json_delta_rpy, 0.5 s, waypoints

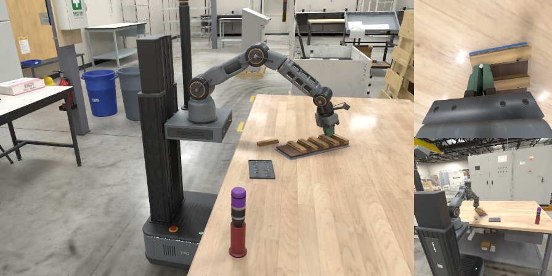R 670 -9 43, 26 20 -94, 59 -81 -1, 6. Base. Camera 471 -1516 616, -23 89 -38, 97 24 -3

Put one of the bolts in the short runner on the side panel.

{"arm": {"position": {"x": 0.2, "y": 0.2, "z": -2.3}, "rotation": {"roll": 0.0, "pitch": -0.1, "yaw": 0.3}, "grip": 0.00}}
